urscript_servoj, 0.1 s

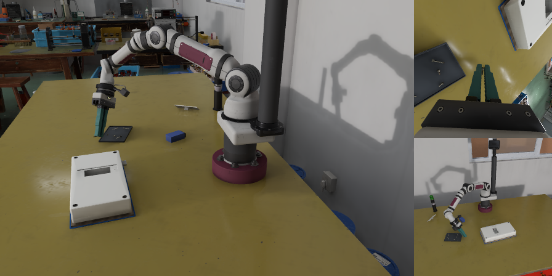R joints 45 65 57 6 84 -44, 432 -275 813, 23 44 -87, 57 66 49, 6. Camera 314 918 1303, -20 -89 -41, -97 22 0
servoj([0.7937, 1.1395, 0.9964, 0.1066, 1.4643, -0.7741])
rq_move(236)

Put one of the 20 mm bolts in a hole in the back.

servoj([0.8160, 1.1829, 0.9884, 0.2338, 1.5484, -0.5942])
rq_move(255)
